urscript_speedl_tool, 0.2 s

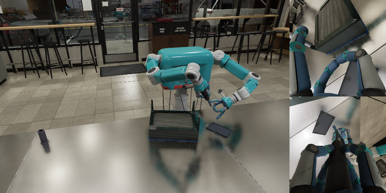R 348 502 1017, 50 80 34, 70 -60 38, 25, tips 0 -19 122, 18 0 122, 0 20 122, -19 0 122. L 443 658 1083, -86 50 -13, -15 0 99, 0, tips 0 6 111, 75 0 121, 0 -5 110, -76 0 122. Base. Camera 793, -1 45 89, 100 3 0

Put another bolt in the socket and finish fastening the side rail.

speedl(in_tool([-0.003, 0.010, 0.007, -0.03, 0.02, 0.01]), a=5) # right
rq_move(234) # right
set_thumb([0.000, 0.000, 0.000]) # right
set_index([0.000, 0.000, 0.000]) # right
set_middle([0.000, 0.000, 0.000]) # right
set_ring([0.000, 0.000, 0.000]) # right
speedl(in_tool([0.000, 0.000, 0.000, 0.00, 0.00, 0.00]), a=5) # left
rq_move(255) # left
set_thumb([0.000, 0.000, 0.000]) # left
set_index([0.000, 0.000, 0.000]) # left
set_middle([0.000, 0.000, 0.000]) # left
set_ring([0.000, 0.000, 0.000]) # left
set_base([0.000, 0.000, 0.00])
